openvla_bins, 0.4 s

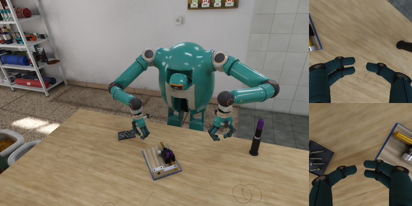R -82 205 1271, 10 85 51, 72 29 -63, 14, tips 0 -16 129, 12 15 130, -12 15 130. L 337 179 1046, 8 84 53, 99 -14 6, 22, tips 0 20 129, 12 -19 131, -12 -19 131. Base. Camera 906, -9 -84 -53

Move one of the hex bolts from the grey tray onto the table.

79 113 166 128 123 127 29 128 128 128 128 128 128 128 128 128 128 128 128 128 128 128 44 128 128 128 128 128 128 128 128 128 128 128 128
